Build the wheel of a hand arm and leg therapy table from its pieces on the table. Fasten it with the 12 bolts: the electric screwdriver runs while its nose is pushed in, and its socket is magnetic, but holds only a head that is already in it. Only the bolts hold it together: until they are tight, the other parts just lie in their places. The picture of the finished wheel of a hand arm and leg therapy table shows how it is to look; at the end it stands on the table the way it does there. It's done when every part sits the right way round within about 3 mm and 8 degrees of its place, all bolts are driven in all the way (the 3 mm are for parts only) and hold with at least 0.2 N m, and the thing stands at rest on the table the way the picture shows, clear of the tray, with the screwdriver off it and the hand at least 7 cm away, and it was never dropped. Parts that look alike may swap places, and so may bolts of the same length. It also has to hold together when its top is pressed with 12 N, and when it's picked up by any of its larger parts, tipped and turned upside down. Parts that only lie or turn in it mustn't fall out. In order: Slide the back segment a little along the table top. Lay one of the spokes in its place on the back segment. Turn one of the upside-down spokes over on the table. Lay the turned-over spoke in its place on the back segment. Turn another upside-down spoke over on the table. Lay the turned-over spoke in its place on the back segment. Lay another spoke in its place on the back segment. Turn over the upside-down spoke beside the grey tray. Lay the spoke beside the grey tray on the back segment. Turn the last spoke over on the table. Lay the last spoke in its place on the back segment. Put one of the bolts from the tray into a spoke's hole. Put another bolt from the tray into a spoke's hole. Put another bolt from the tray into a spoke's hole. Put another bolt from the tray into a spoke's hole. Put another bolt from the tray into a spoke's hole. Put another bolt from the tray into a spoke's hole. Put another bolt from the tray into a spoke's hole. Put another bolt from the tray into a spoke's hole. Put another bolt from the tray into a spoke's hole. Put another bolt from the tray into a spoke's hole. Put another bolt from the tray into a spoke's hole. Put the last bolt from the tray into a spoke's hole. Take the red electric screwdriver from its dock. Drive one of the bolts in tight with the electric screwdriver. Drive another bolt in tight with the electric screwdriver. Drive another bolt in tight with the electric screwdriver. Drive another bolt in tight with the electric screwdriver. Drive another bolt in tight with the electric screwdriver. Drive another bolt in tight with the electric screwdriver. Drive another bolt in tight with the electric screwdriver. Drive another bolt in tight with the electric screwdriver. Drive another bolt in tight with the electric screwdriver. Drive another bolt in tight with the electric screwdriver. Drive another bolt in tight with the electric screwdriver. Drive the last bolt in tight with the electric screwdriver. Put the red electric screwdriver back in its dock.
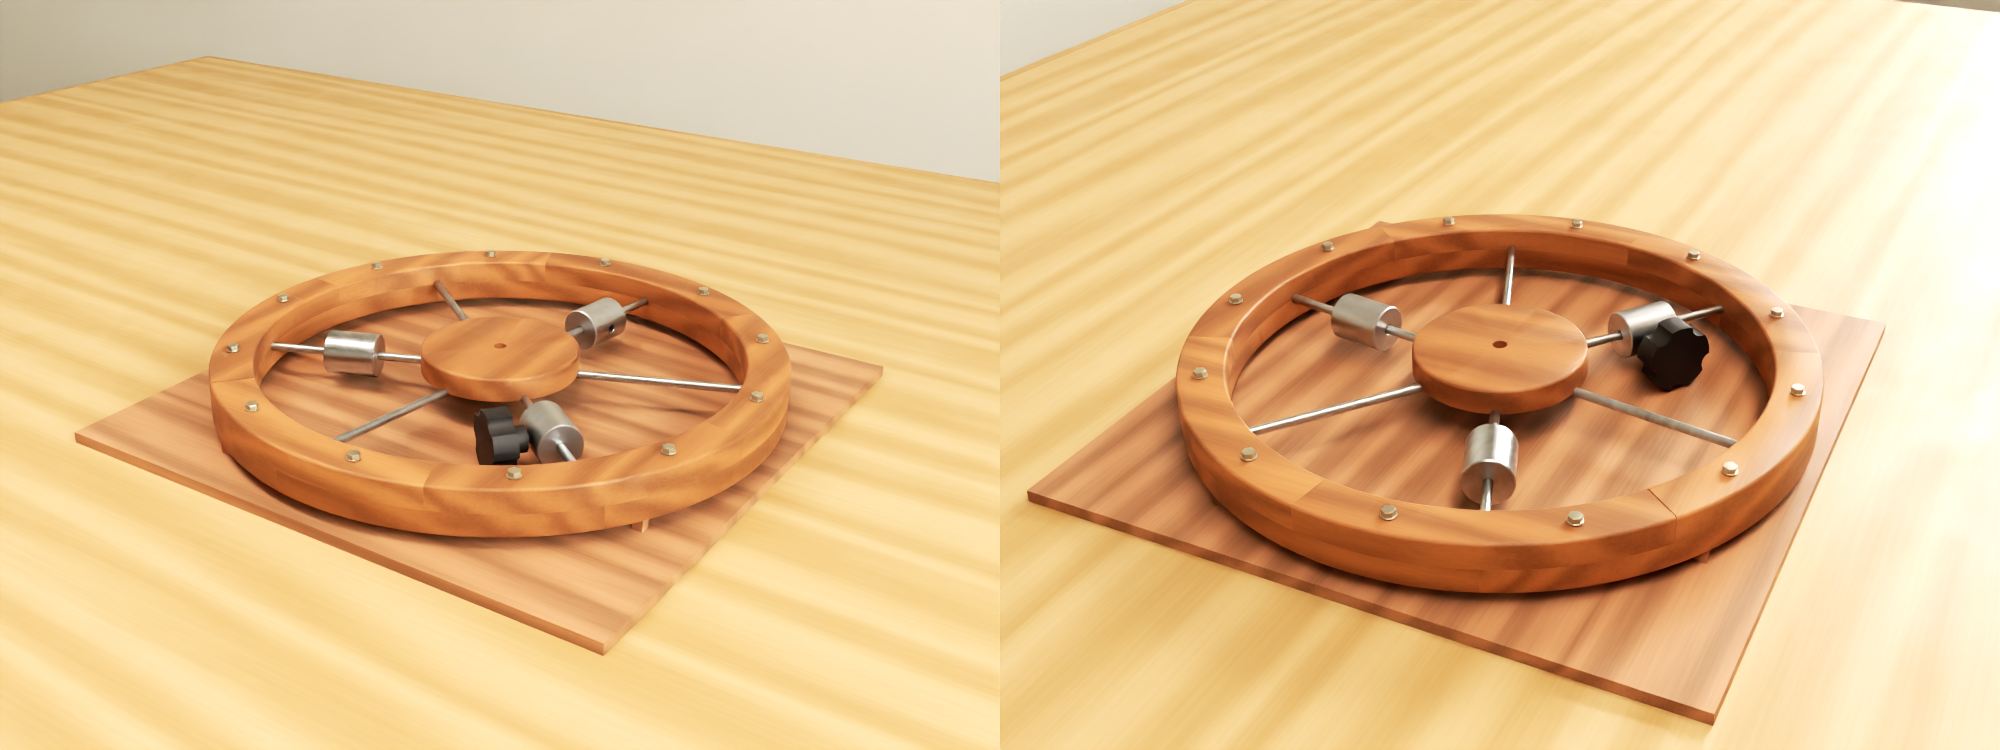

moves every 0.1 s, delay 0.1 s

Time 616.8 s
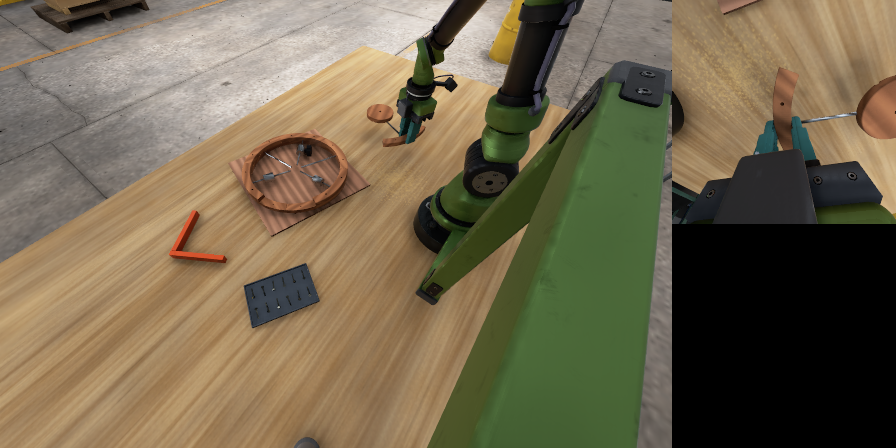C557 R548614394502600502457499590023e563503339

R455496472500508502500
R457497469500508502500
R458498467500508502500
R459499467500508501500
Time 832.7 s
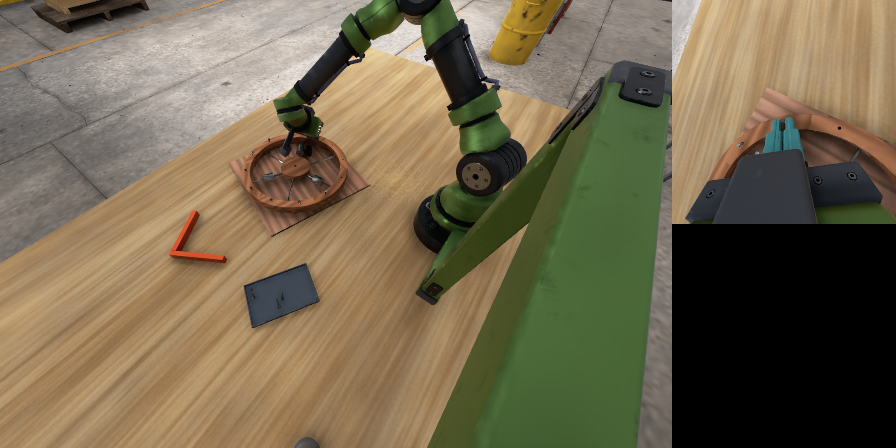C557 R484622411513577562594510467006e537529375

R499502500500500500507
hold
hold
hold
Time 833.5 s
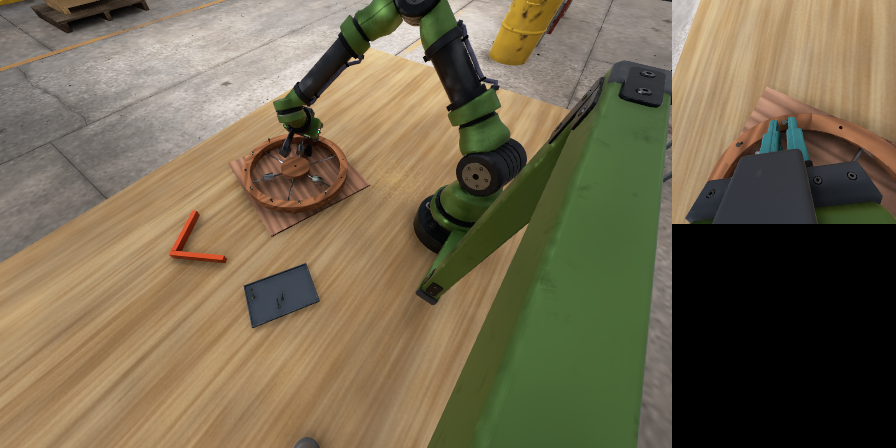C557 R484623411513577562594510467013e536529375

hold
hold
hold
hold
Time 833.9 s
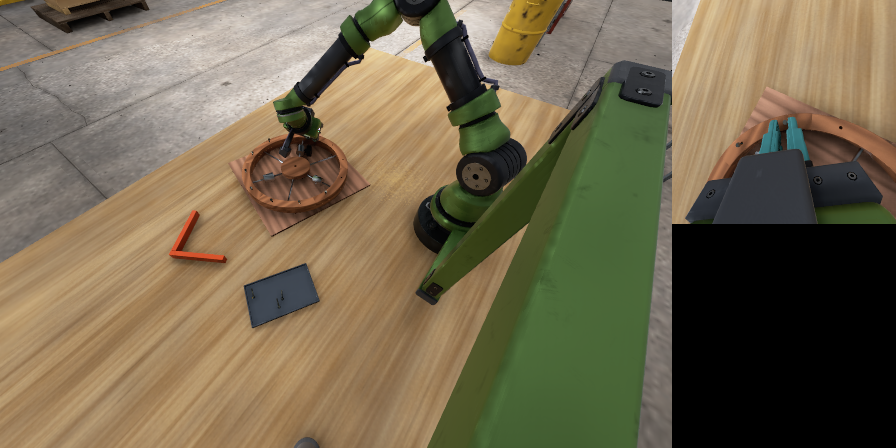C557 R484623411513577562594510467013e536529375

hold
hold
hold
hold
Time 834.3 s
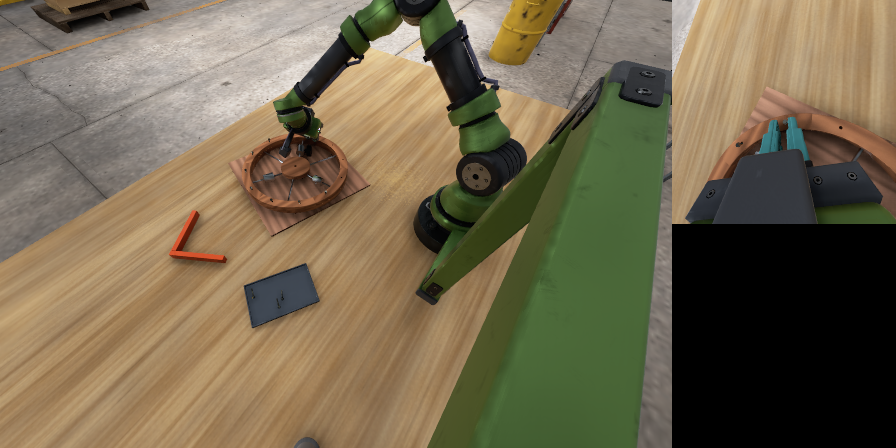C557 R484623411513577562594510467013e536529375

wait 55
R500499499
R500491497500499499500
R499483493499497498504
R499482486499492494500
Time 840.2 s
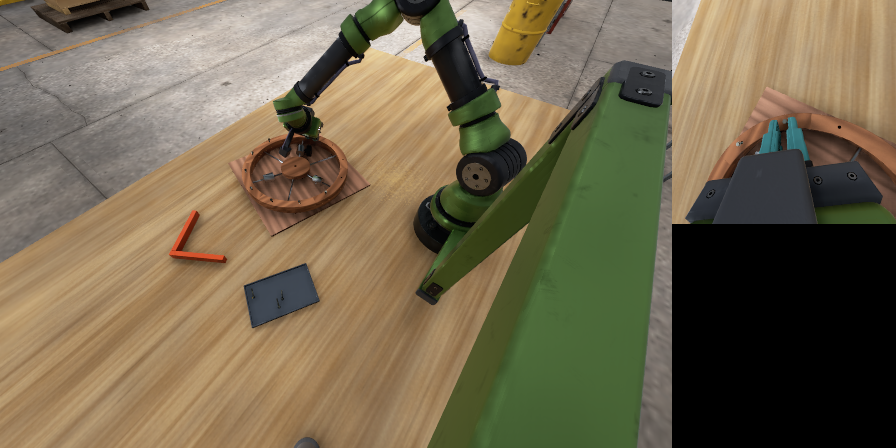C557 R484620410513577562594509468013e537527373

R500484480498487491500
R499487476498485490500
R498490475498484489500
R498492475498484489500
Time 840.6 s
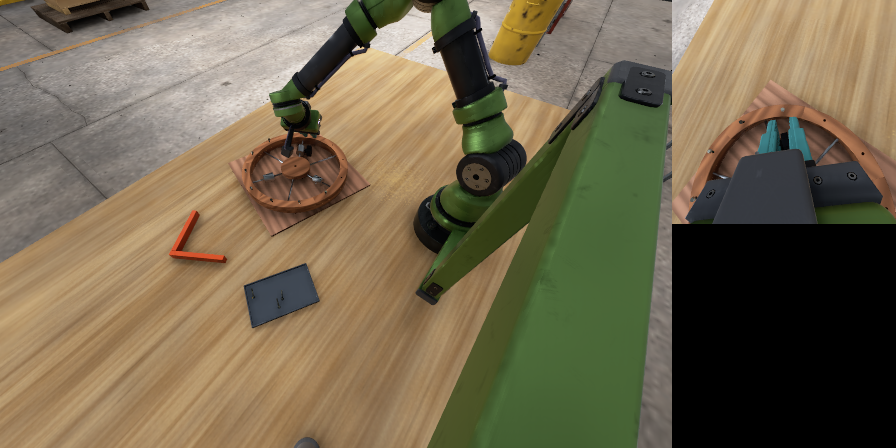C557 R483614401511577563599496487017e539522368

R498494476499485489500
R497496476499485489500
R497497476498485489505
R497497476498485489500
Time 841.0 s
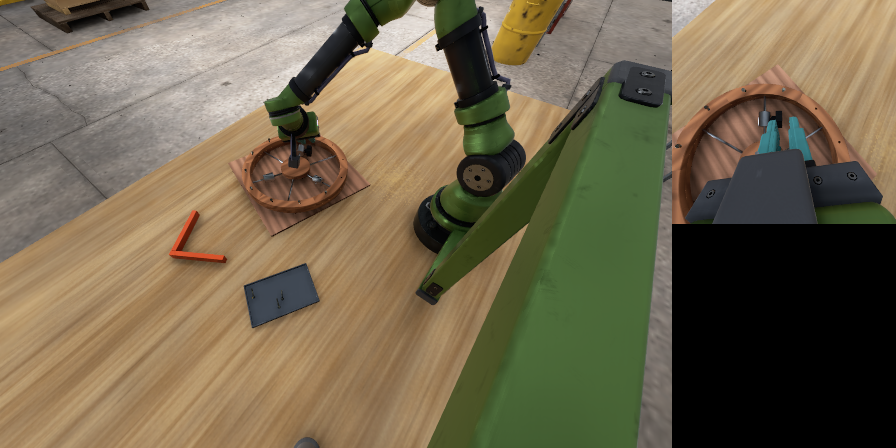C557 R482611389509577563596478514017e538519363

R498498476499485489503
R498498477499485489500
R498498478499484489500e498499494
R499498478500484489500
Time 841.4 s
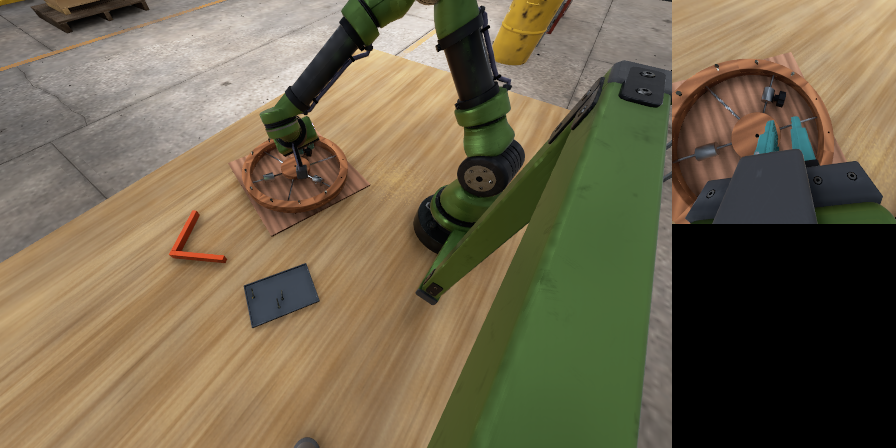C557 R481610379507577564586463536020e537518359

R499498478500485489500
R499498479499485489500
R498499479499485489503
R498500479500485489500
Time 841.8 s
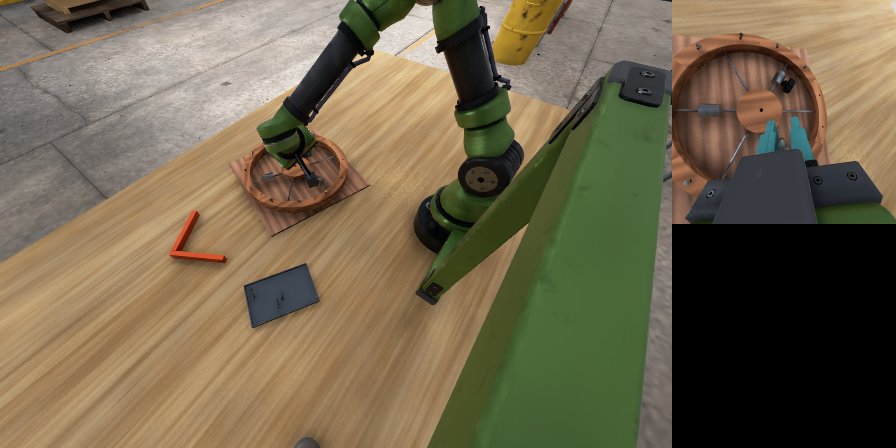C557 R481609370504576565568450554020e535518355

R498500479500485489504
R498500479500485489500
R498500479500485489500
R498500479500485489500
